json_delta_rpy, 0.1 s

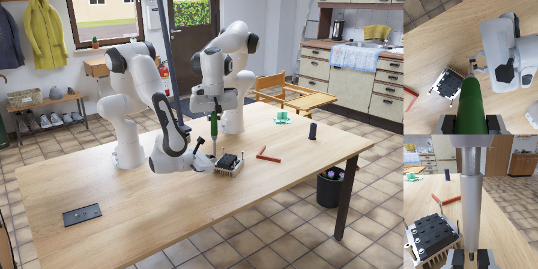R 516 -143 154, 18 97 -14, 98 -18 0, 13. L 519 -132 348, 3 -1 -100, -42 -91 0, 30. Camera 1549 -870 845, -76 50 -41, 56 83 -3

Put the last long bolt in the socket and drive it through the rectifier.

{"right": {"position": {"x": -1.1, "y": -5.3, "z": 0.0}}, "left": {"grip": 0.00}}
